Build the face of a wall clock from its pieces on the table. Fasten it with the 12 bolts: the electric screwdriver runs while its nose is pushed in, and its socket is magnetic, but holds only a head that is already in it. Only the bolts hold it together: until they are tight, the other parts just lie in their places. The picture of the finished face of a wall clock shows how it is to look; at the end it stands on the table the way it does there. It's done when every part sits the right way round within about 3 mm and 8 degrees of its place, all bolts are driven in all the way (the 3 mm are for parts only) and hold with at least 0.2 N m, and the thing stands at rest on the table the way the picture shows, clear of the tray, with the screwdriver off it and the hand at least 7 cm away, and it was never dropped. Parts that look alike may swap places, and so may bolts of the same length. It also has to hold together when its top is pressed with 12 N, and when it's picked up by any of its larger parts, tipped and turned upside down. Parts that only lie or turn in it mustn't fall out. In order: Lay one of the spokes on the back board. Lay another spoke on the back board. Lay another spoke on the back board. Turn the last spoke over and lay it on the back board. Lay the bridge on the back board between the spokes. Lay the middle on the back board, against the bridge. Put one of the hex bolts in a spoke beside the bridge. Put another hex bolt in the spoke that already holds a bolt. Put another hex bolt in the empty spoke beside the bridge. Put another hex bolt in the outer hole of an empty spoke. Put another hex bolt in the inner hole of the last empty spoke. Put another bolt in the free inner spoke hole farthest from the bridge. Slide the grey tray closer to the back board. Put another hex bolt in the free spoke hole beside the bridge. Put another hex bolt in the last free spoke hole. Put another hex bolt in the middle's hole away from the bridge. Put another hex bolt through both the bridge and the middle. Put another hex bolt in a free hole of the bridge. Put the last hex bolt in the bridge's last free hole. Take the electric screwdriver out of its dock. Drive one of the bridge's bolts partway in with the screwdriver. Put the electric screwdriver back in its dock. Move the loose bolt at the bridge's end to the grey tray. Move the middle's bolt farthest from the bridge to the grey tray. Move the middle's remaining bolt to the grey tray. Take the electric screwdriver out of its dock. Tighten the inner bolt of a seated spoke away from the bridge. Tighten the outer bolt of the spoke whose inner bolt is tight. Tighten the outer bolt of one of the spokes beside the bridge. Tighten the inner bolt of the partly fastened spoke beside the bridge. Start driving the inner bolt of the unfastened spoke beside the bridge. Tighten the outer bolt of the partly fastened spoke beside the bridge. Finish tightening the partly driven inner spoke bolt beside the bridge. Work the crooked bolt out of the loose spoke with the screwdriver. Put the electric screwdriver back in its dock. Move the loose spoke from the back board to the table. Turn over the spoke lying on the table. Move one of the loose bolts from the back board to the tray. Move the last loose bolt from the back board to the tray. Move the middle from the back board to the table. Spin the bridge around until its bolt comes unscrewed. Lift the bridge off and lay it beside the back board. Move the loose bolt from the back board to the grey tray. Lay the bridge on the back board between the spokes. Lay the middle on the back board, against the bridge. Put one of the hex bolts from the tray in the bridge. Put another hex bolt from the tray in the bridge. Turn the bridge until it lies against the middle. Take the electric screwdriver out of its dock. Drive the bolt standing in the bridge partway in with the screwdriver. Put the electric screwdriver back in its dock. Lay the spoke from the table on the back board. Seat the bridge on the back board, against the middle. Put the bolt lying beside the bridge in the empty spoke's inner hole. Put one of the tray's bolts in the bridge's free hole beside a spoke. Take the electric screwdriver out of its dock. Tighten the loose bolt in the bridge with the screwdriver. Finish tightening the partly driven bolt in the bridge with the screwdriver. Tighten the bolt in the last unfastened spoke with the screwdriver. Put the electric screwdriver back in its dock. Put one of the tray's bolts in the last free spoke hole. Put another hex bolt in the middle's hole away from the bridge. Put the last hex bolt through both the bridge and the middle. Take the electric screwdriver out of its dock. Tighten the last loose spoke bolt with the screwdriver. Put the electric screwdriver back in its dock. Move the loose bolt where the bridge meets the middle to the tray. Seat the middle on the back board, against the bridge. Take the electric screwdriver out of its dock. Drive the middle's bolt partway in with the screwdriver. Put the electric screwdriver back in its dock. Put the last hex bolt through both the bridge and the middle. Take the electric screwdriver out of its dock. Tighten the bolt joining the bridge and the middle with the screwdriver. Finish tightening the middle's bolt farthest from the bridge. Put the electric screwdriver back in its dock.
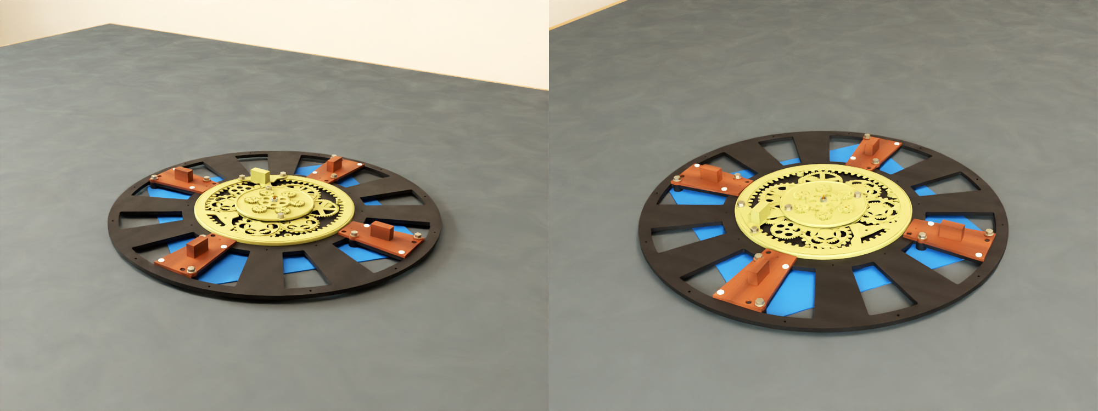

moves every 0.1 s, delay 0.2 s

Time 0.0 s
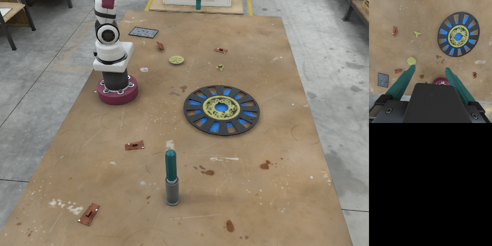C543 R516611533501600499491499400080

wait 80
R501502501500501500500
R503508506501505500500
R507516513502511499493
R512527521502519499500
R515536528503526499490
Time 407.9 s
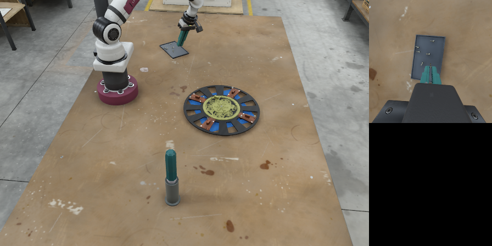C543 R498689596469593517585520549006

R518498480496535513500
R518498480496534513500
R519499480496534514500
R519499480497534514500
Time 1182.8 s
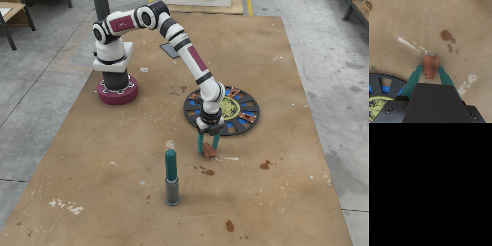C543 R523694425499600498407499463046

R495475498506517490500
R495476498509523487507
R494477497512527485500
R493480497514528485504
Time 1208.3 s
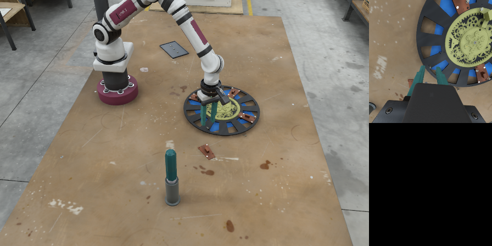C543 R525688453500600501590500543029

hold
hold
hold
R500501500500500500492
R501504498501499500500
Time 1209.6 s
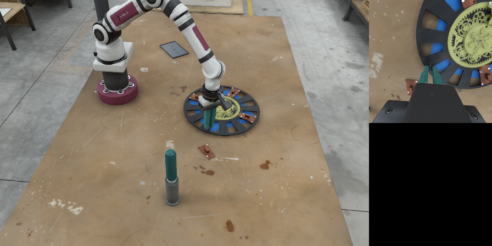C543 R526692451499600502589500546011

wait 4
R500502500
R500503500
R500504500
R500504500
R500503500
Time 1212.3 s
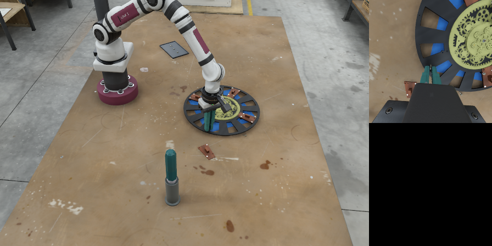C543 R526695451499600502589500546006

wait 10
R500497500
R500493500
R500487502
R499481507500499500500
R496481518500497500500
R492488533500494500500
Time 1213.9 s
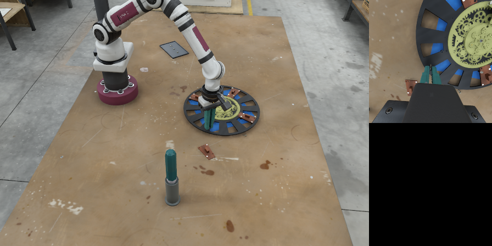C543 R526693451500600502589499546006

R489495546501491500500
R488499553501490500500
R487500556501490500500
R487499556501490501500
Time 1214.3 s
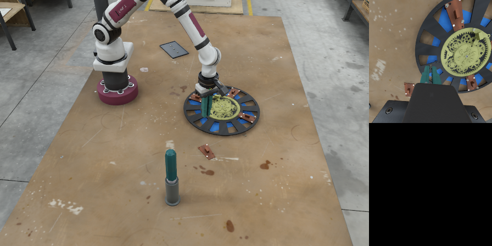C543 R523686464500600501585499553006

R488499556501490501500
R489501556501490501500
R489503556502489500500
R488503557502489500500
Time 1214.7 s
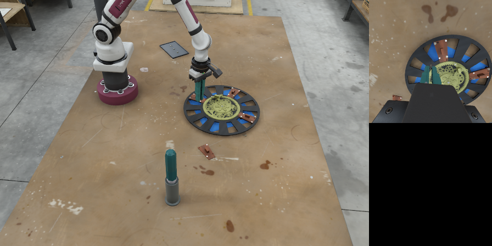C543 R517686487500600501576500565006

R489502557502490500500
R490500556501490501500
R490499555501490501500
R489499556502490500500
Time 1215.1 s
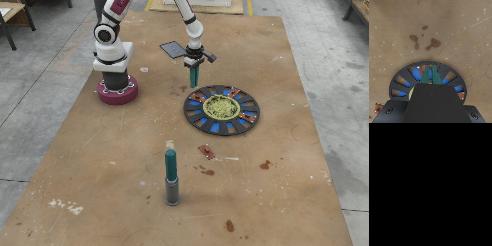C543 R513687507500600501567499574006

R488500556502490500500
R487499555502490501500
R486500555502489501500
R487501556502489500500
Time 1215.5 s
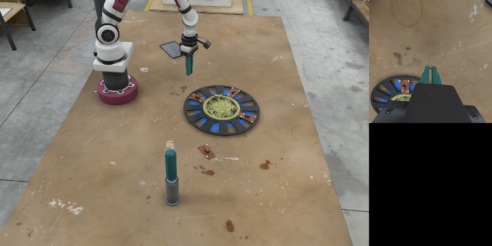C543 R507686533500600500554500584006

R488502557502490500500
R489502557502490501500
R488501557502490501500
R488500556502490501500
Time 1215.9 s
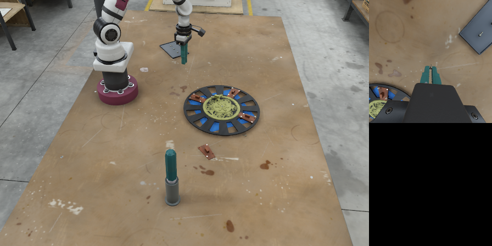C543 R502687556500600500541500591006

R488500556502490501500
R489501556502490500500
R490502556501490500500
R490503554501490500500
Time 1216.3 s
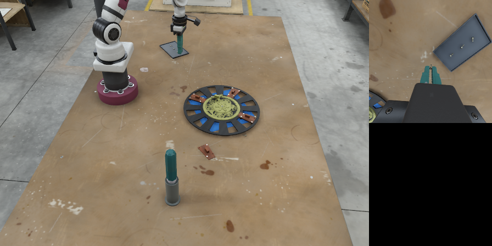C543 R496687579499600500527500596006

R490506548502491501500
R492511537502493501500
R496516524502496500500
R498518512
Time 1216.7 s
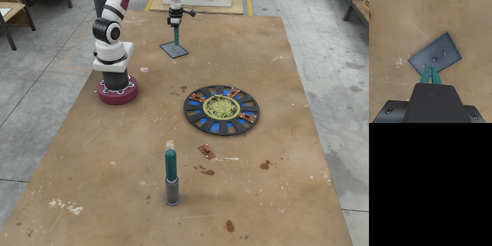C543 R492688600499600500513500599006

R500516504501499500500
R500511501
R500506500
hold
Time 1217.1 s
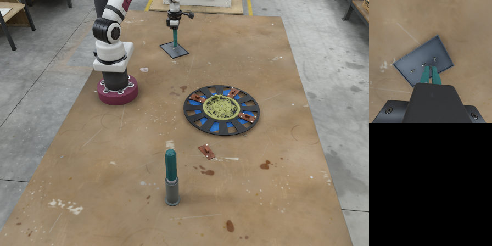C543 R490694606499600501509500600006

hold
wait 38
R500500500500500500504
hold
hold
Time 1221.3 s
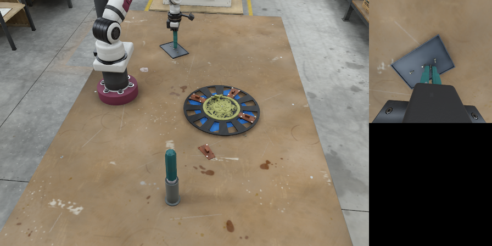C543 R490696606499600501509499600006

hold
hold
R500497500
R500493500
R501487496500502500500
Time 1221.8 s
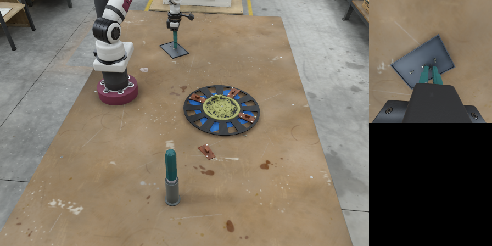C543 R490696606499600501509499600010

R503482491500505500500
R508485479500513499500
R514492466499521499500
R519497455499527499500
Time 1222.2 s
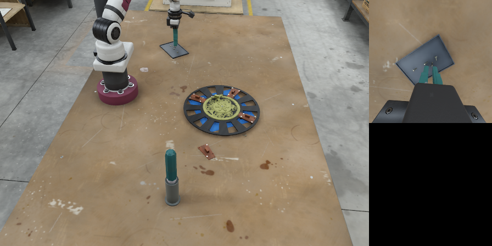C543 R491691604499600502512499599010

R522500449499531498500
R524500447499532498500
R525499446499532498500
R524499445499532498500
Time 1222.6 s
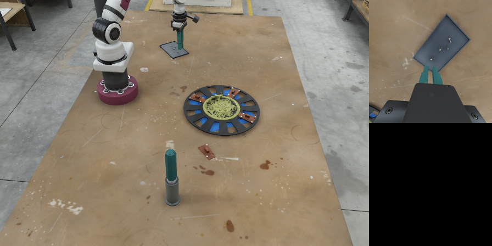C543 R497689590501600502542498591010

R522501445499532497500
R521501446499532497500
R521500447500532497504
R522498447500532497500
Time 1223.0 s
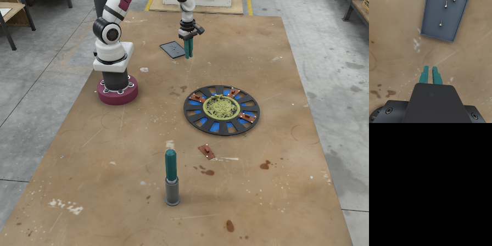C543 R509688565505600501581495558010

R523497445500532497500
R522497444500532497500
R522498445500532497500
R523499445501532497500
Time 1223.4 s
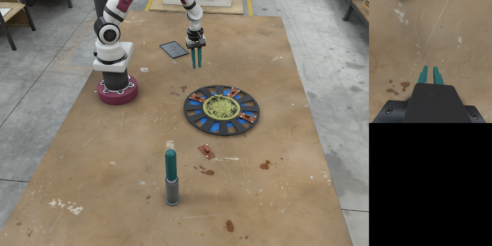C543 R518688546508600500597492521014

R524499445501533497500
R524499446501532497500
R523500446501532496500
R521500446501532496500
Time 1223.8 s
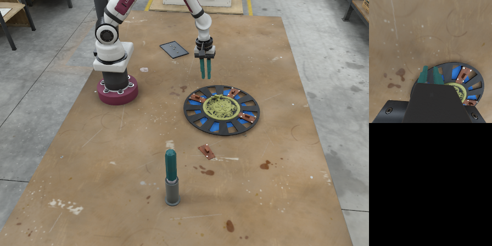C543 R529687520511599499595489470014

R521499445502532497500
R521499445502532497500
R522500445502532496506
R522500445502532496500
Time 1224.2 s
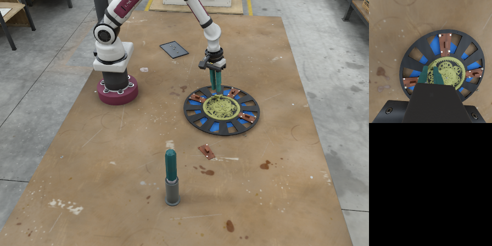C543 R537687501514599497575487435014

R523499445503532496500
R524498446503532496500
R524498447503532495500
R524499447503532495500
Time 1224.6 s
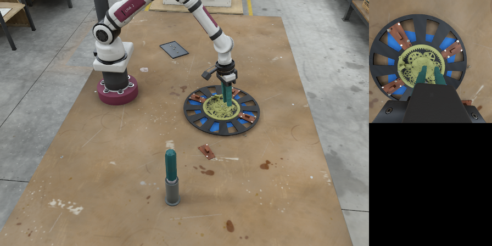C543 R547686475517598495532490406020

R523499447504531496500
R519503454504527496500
R514509464502521496500
R509512478501513497500
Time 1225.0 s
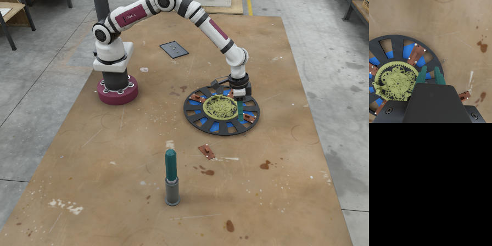C543 R557686453518598493487495401020

R505512490
R502509497
hold
hold
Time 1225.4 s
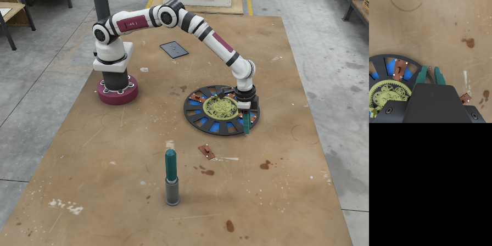C543 R561690443520598492467499406020

hold
R500500500500501500500
hold
hold
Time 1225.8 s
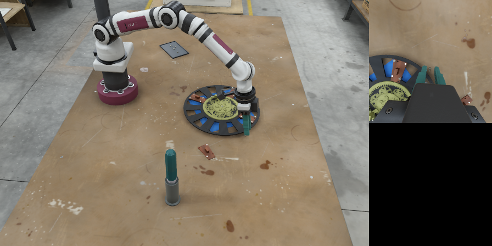C543 R561691443520598492467499406020

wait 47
R501501500500499502500
R501504500501498504490
R500506501502497506500
R500507500503497508500
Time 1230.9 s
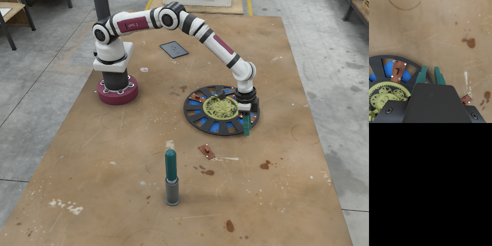C543 R561691443519598492467499406020

R501507500503498507500
R500505500502498504500
R500502500501499502500
R500501500
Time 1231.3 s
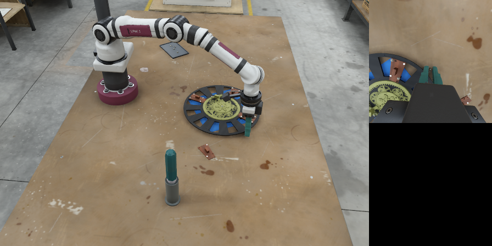C543 R561694443509600496471499404010

hold
hold
hold
hold
hold
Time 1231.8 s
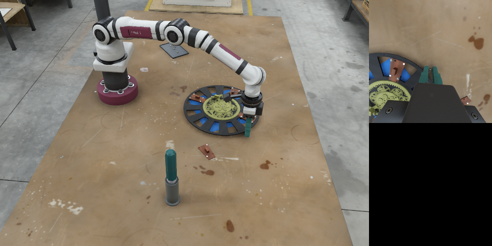C543 R561694443508600497471499404010

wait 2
R500502500
R500504500
R500504500
R500504500
R500504500
R500503500
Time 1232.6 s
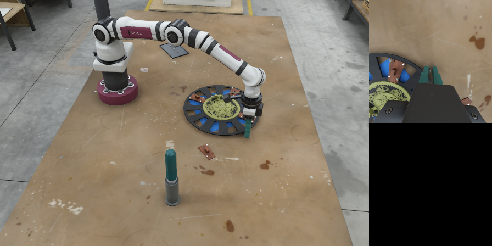C543 R561695443508600497471499404010

R500502500
R500502500
hold
hold
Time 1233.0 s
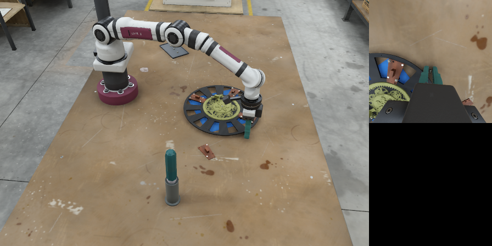C543 R561697443508600497471499404010

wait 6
R500500500500500500497
hold
hold
R500500500500500500497
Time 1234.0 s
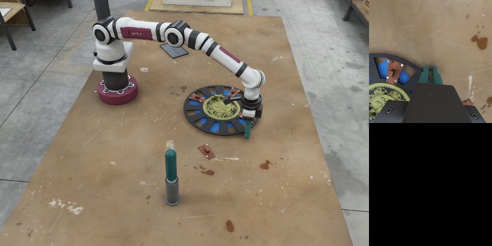C543 R561697443508600497471499404010

hold
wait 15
R500497500
R501493500
R501487503500499500500
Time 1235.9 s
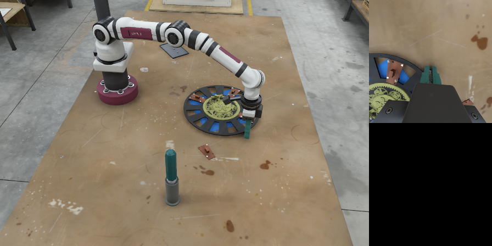C543 R561697443508600497471499404006

R501480508500498500500
R500479519500496501500
R498486534500492501500
R497494547500489501500
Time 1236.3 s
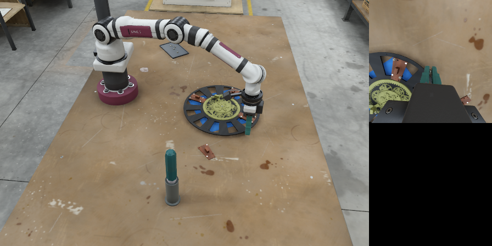C543 R562692445508600497473499404006

R496497553499487501500
R495499556500486501500
R493499557500486502500
R491500557500486502500
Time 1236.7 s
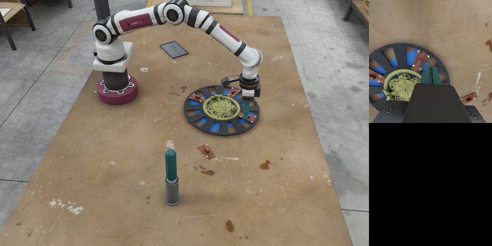C543 R560688462508600496486497401006

R490499557500486501500
R489499557501486501500
R487500556501486502500
R486501555500486502500
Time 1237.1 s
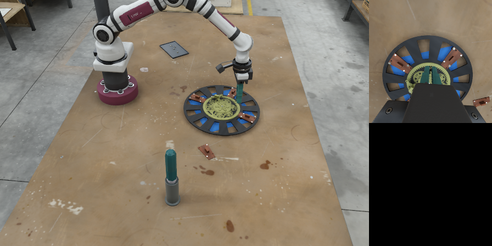C543 R557687486507600497507496400006

R485500555500486501500
R483500555501486501500
R481501556501486502500
R480502555501486502500
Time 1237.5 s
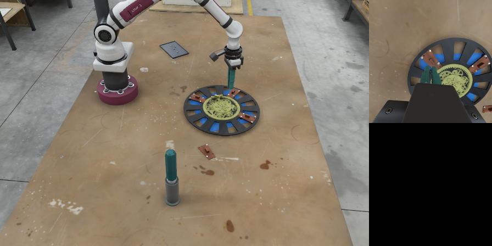C543 R551687508507600497527496404006

R478502553501486501500
R477502551501486501500
R477501551500486502500
R476501552500486502500
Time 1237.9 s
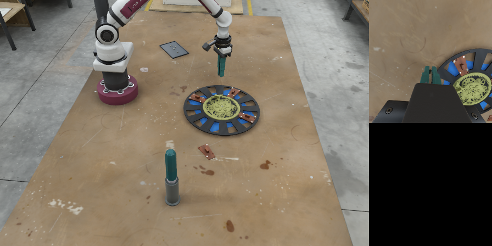C543 R542688531506600498545496411006

R474500551501486501500
R472501550501486501500
R470502549501485502500
R469502549501485502500
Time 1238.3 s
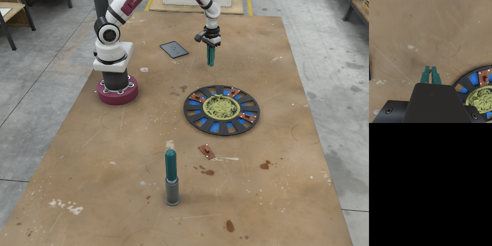C543 R533688549505600498560496420006

R469500549501485502500
R468499549501485501500
R467498547501485501500
R465498546501485502500
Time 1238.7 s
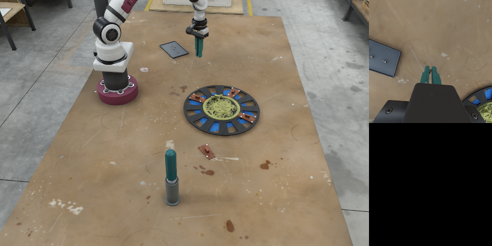C543 R521688570504600499576496435006

R465499545502485502500
R468504539502486501500
R475511528501490501500
R484516517501493501500
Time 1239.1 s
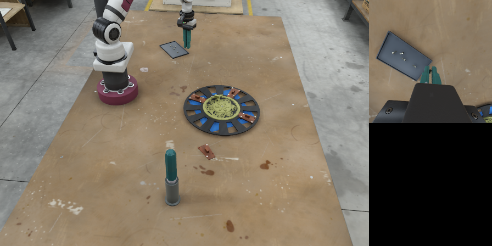C543 R505687591503600500589498455006

R493518508
R498516502
R500511500
R501506500
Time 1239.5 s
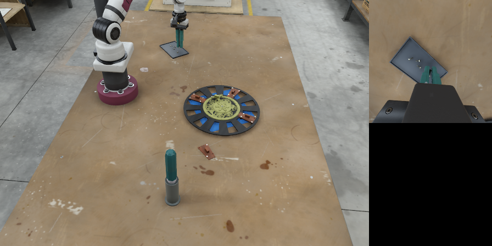C543 R497693599502600501594498466006

hold
hold
hold
hold
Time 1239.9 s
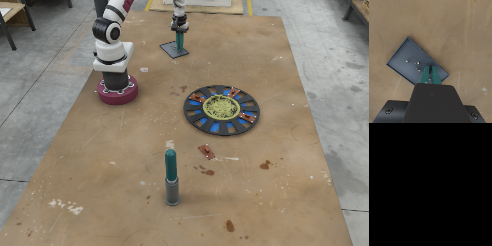C543 R497696599502600501594499465006

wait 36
R500500500500500500504
hold
hold
hold
R500499500
R499495500
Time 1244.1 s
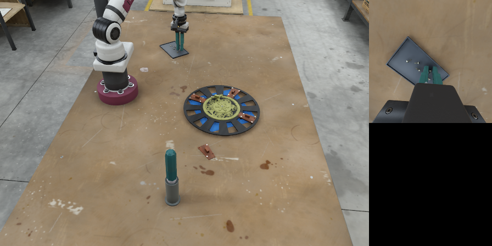C543 R497696599502600501594499465010

R500490499500501500500
R501484495500503500500
R504482487500506500500
R510486473500513500500
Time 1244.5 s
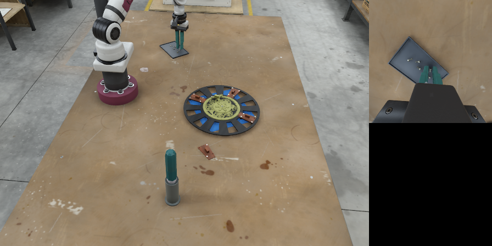C543 R497694599502600501593499464010

R516492460499519501500
R520496452499523501500
R521497449499525500500
R522496447499525500500
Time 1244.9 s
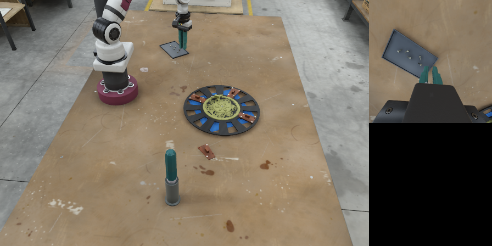C543 R502688586501600501584500446010

R522496447499525500500
R521498446499526500500
R520499446499526500500
R520499445498525500500
